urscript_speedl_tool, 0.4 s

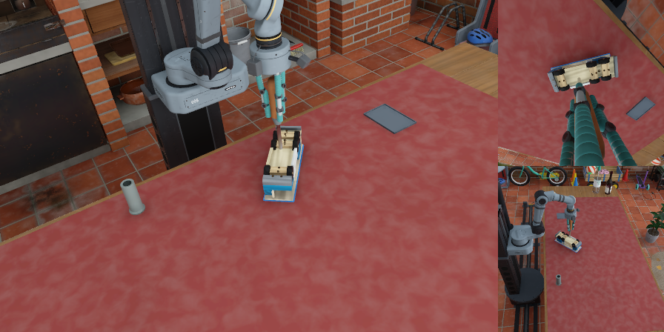R -11 681 1056, 0 100 -2, -30 2 95, 32. Base. Camera 906, -8 63 77, 99 13 0

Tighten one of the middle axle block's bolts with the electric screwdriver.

speedl(in_tool([-0.046, 0.096, 0.016, 0.01, 0.01, 0.00]), a=5)
rq_move(255)
set_base([0.000, 0.000, 0.000])
